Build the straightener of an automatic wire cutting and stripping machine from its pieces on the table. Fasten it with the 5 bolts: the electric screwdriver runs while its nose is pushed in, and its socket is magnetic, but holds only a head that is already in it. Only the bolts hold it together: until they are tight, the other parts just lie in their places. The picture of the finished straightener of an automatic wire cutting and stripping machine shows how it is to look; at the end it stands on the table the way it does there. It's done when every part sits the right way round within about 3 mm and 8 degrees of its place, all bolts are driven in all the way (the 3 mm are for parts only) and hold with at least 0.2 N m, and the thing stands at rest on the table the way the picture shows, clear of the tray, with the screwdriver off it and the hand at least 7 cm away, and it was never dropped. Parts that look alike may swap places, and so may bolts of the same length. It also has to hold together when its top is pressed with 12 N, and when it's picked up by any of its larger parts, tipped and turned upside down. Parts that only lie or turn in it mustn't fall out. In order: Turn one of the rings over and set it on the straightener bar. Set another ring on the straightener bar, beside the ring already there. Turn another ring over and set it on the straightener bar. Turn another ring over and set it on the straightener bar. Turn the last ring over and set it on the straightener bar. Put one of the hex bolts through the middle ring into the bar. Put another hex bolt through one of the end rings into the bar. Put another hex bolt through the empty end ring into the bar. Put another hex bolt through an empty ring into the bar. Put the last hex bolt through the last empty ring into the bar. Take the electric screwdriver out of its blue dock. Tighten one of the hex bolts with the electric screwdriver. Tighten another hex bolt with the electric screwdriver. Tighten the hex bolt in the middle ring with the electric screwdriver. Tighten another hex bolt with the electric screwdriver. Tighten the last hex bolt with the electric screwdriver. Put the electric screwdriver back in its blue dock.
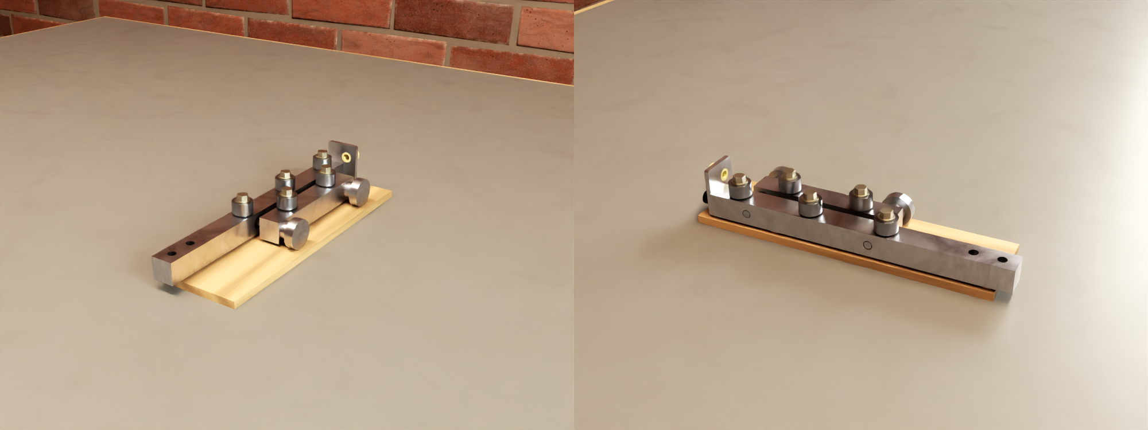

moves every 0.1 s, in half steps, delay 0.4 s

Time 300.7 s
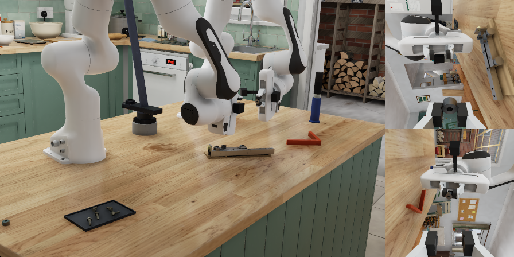C516 R544593662561503579501400503028e456489603 L561594681448511415506599509016e550479753

R500500500 L488498484
hold
hold
L500500500
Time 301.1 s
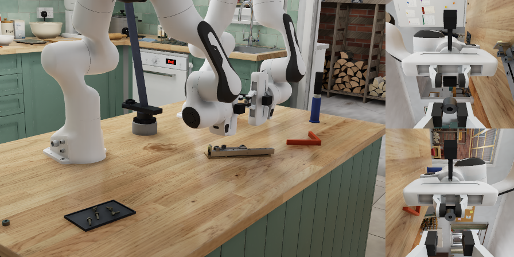C516 R545593663560500580500400501028e457490602 L550593669439500421500600500016e552482746

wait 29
R501500502
R505498506
R510496510
R513496513
R512498516
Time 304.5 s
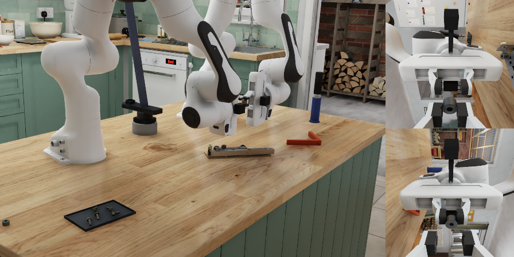C516 R545593663560500580500400501028e457490602 L549592667439500421500600500016e552482745

R511500514
R507500509
R504500505
R502500503
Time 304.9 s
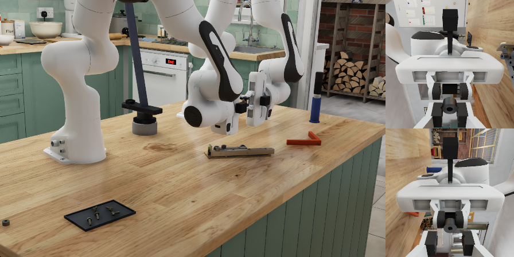C516 R547593665560500580500400501028e458491602 L549592667439500421500600500016e552482745

R501500502
hold
R500500500500500500484
R500500500
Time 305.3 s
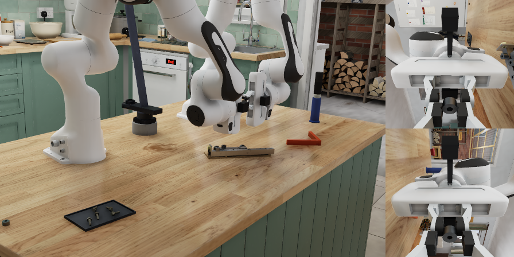C516 R548593667560500580500400501028e459492603 L549592667439500421500600500016e552482745

hold
hold
hold
hold
hold
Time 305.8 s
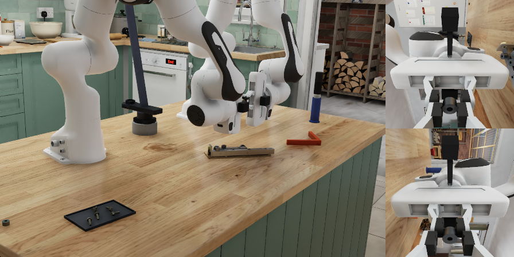C516 R549593667560500580500400501023e459492603 L549592667439500421500600500016e552482745

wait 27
L500500500500500500515
L500500500500500500510
hold
hold
hold
R498502497498500501500 L504500505
R497506492497498502500 L510500513
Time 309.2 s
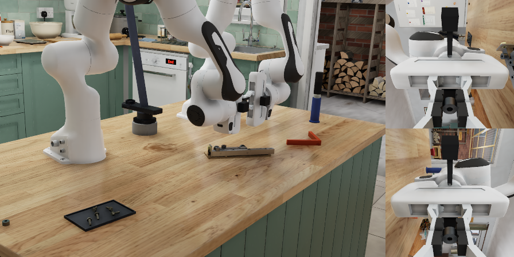C516 R549593667560500580500400501016e459492603 L549592667439500421500600500022e552482745

R496510488491496507500 L520500522
R495514487485492510500 L529498531
R493516485478488514500 L541500536
R492518483474486518500 L548502536
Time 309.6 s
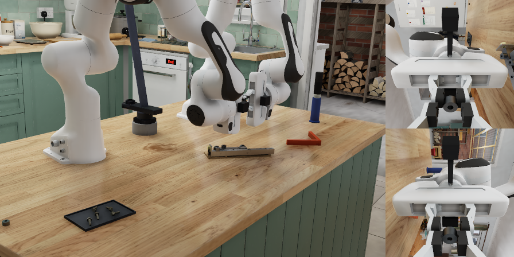C516 R548593667560501580500400501016e459492603 L549592668439500421500600500026e552482745

R491518482471484518500 L560502534
R491518479468484517500 L567500531
R491518479468484517500 L578500528
R491516479467484516500 L587498526
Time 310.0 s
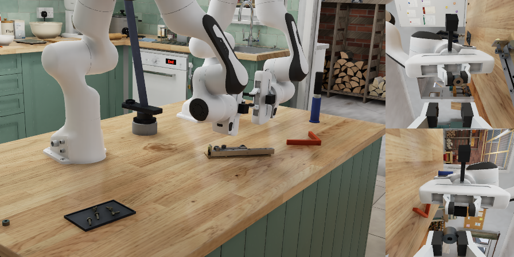C516 R547597663553519583510402516016e457488607 L557592675439500421500600500026e555482748

R492520476468486515500 L595498524
R492520476468486515500 L598498522
R490520477467484513500 L597500520
R491518479466484511500 L598500518
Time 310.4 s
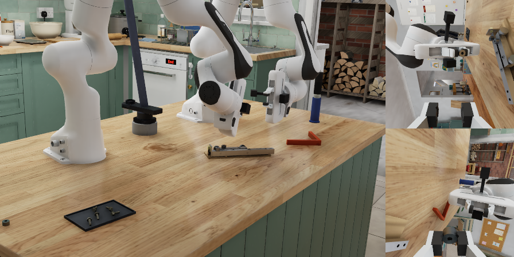C516 R545600659541541582518409537016e455486611 L571592681439500421500600500026e559484750

R491520479466484511500 L594504516
R490522477467484510500 L584506516
R490522480466484509500 L564506514
R491522482466486509500 L546504510
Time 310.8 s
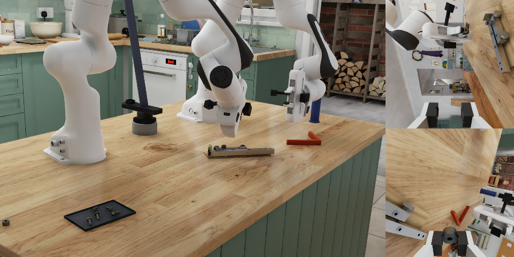C516 R543604654527562573521422559016e454484615 L591592686439500421500600500026e567488751

R491522482465486507500 L525502503
R492524481465484507500
R492524483465484507500
R493526485465486504500
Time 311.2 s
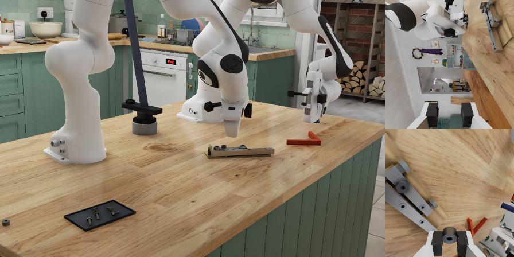C516 R541608649515580558518440578016e454484618 L607593689439500421500600500026e575495751

R493526488466486501500
R494528489464484503500
R495526491466484501500
R497526492468486502500 L501500502
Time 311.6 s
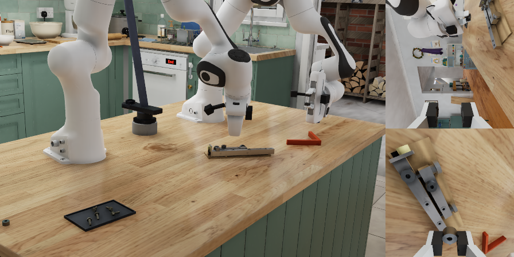C516 R540614645504594534510466593016e456484623 L609593689439500421500600500026e577496752

R498522494474488500500
R499518498482492499500
R499516498487496500500
R498514501493496501500
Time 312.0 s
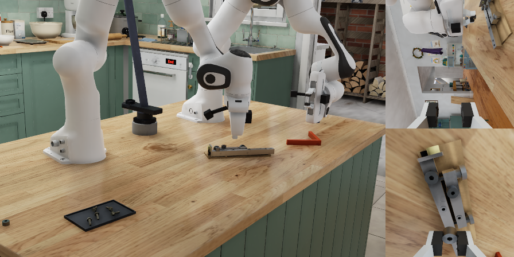C516 R539618643501599513501487599016e458485627 L609593689439500421500600500026e577496752

R500508500497498500500
R500504500
hold
hold
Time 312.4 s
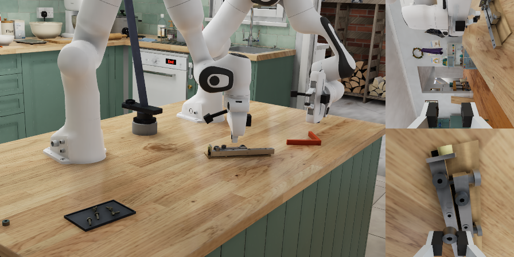C516 R539622643500600501496499600016e461487632 L609593689439500421500600500026e577496752

hold
hold
hold
hold
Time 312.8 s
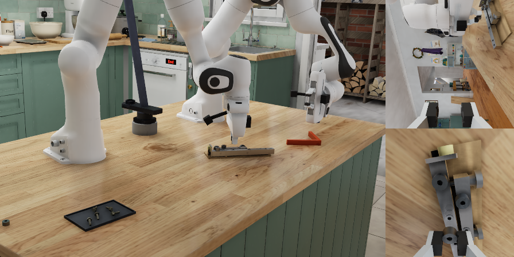C516 R539623643501600500495500600016e462488632 L609593689439500421500600500026e577496752

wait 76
R500502500
R500510500
R501518502
R500522500
R500520500
R500514500
R500510500
R500506500
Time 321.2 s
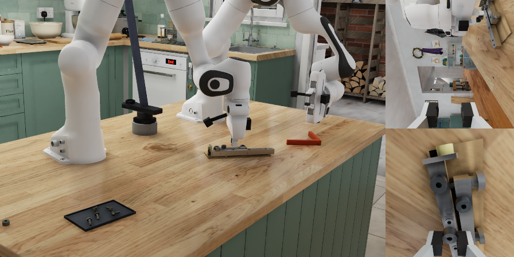C516 R539626643500600500495500600016e464489632 L609593689439500421500600500026e577496752

R500504500
hold
R500502500500500500515
R500502500500500500508
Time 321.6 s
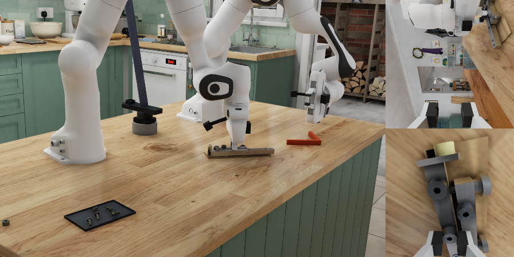C516 R539628643501600500495500600016e465490632 L609593689439500421500600500026e577496752

hold
hold
hold
hold
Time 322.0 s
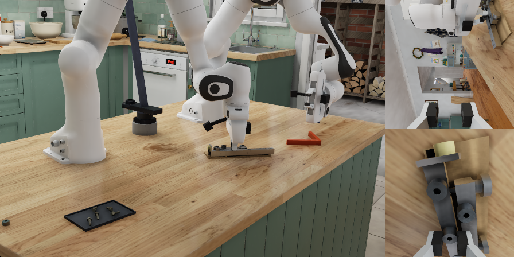C516 R539629643501600500495500600022e465491632 L609593689439500421500600500026e577496752

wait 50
R500494500
R498486501
R498476497
R495474487
R487474467500504500500
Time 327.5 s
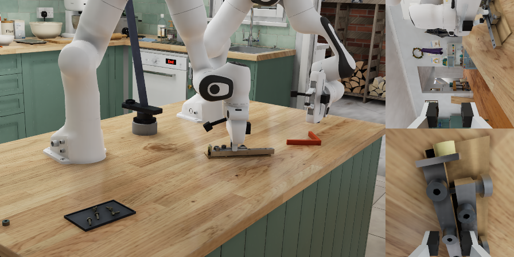C516 R539629643501600500495500600024e466491632 L609593689439500421500600500026e577496752

R475474446500506500500
R466474427500510500506
R459476415500516500500
R451480409500518503500
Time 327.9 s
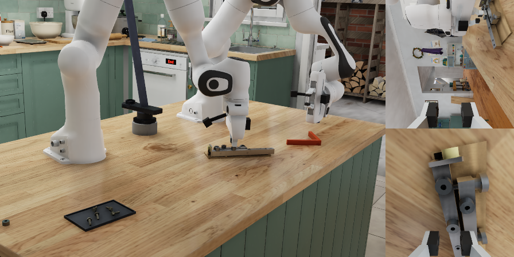C516 R537623640501600500496500600024e461487631 L609593689439500421500600500026e577496752

R442484406500520503500
R436488405500520500500
R434488409500520500500
R434490412498518501500
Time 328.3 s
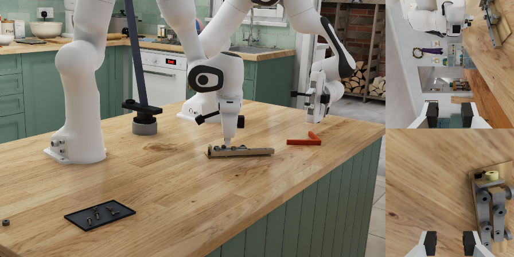C516 R529618623501600500506500600030e453482626 L609593689439500421500600500026e577496752

R433492415498518501500
R430494417500518500500
R428494417500520500500
R424496420500520503500
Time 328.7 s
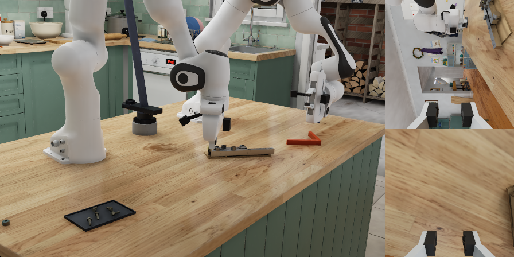C516 R515616604501600500520500598030e444478622 L609593689439500421500600500026e577496752

R424496425500520503500
R420496430498518501500
R415496434500518500500
R413496434500520500500
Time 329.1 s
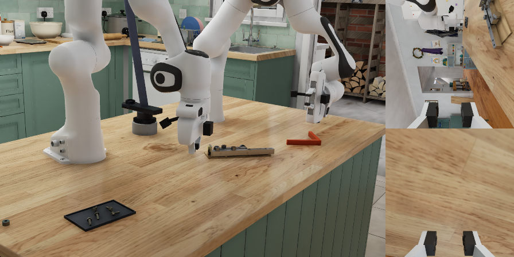C516 R502615588501600500532500595030e438476620 L609593689439500421500600500026e577496752

R411500435498520501500
R408502437498520501500
R406502441500518503500
R406500444500520500500
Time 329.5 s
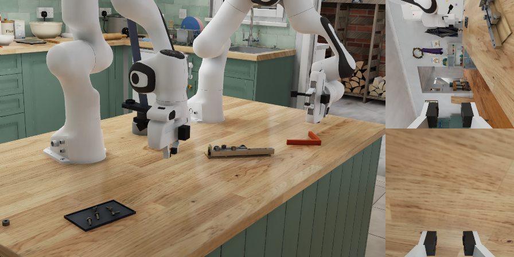C516 R482614572501600500546499589030e428474617 L609593689439500421500600500026e577496752

R405502447500520500500
R401504451498520501500
R399506455500518503500
R397506459498518501500
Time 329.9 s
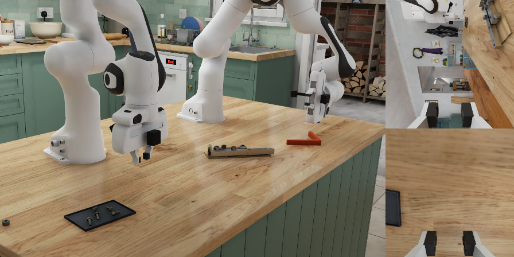C516 R465614561501600500556500583030e423473616 L609593689439500421500600500026e577496752

R397508459498520501500
R396510462498520501500
R396512462501520502500
R393512467501520502500
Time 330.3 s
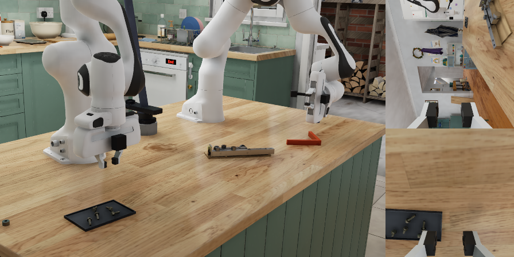C516 R444615551501600500567499574030e418473614 L609593689439500421500600500026e577496752

R392512475500520503500
R391514481498518501500
R391516484498518501500
R391518487500520503500
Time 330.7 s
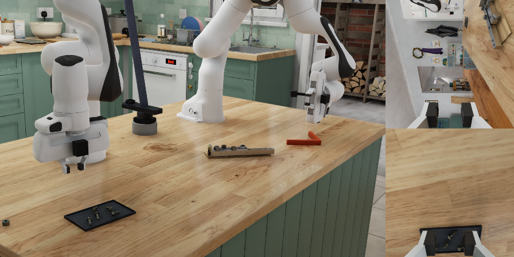C516 R419617542501600500578499563030e415474609 L609593689439500421500600500026e577496752

R392520488500520503500
R395522493500518503500
R404524497500516503500
R420524502498512501500
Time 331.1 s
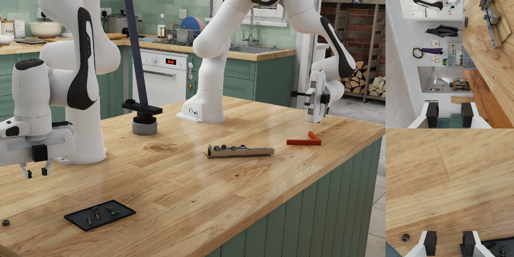C516 R399619539501600500585499553030e415476604 L609593689439500421500600500026e577496752

R437524504500508500500
R460522504
R480518500
R494512499
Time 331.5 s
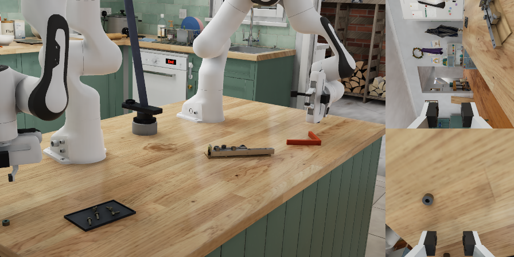C516 R378624538500600500591500542030e414480594 L609593689439500421500600500026e577496752

hold
R500502500
R500500500
hold
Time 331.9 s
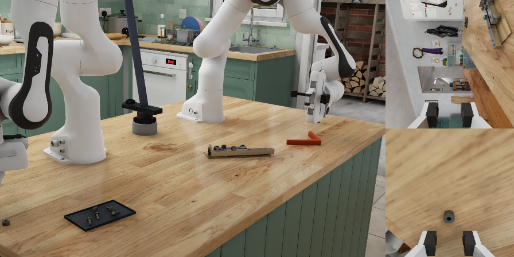C516 R370628539501600500592500540030e410483587 L609593689439500421500600500026e577496752

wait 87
R500504500
R501512502
R501522502
R500528500
R500526500e500518474
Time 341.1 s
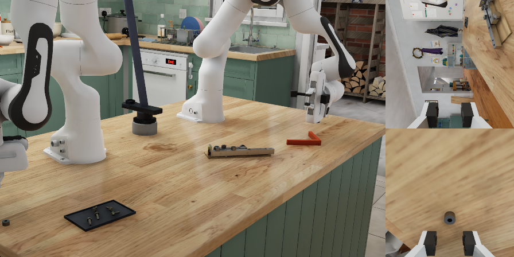C516 R370628539500600500592500540030e410484587 L609593689439500421500600500026e577496752

R501518502
R502510499
R500506500
hold
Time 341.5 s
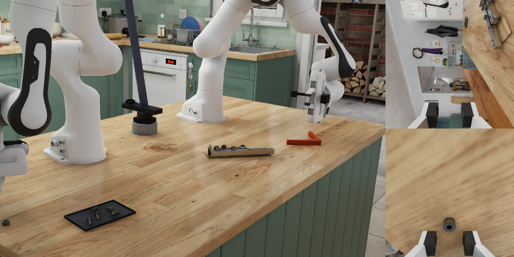C516 R370633539500600500592500540030e410488581 L609593689439500421500600500026e577496752

hold
hold
R500500500500500500482
hold
